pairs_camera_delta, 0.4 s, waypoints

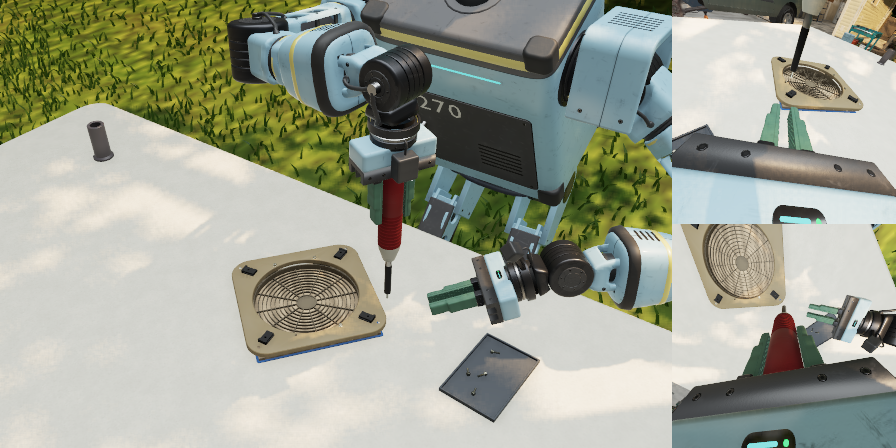R 79 -20 977, 2 79 61, 91 -26 32, 36. L 162 127 1087, -95 28 16, -4 -60 80, 13. Base. Camera 837, -2 -80 -61

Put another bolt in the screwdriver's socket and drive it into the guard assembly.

R: position x=-86 y=+15 z=-5 rotation rx=+0.0 ry=+0.0 rz=+0.1 grip=-10 | L: position x=+46 y=+14 z=-11 rotation rx=+0.7 ry=+21.0 rz=-22.4 grip=-3 | base forward=+0 left=+0 turn_left=+0.0
